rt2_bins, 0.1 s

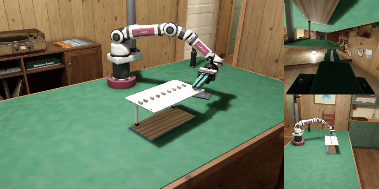R 535 62 152, 34 -92 -19, 94 34 0, 6. Camera 1231 -710 570, -75 52 -41, 57 82 0

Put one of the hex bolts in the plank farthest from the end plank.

0 128 128 127 128 128 128 255
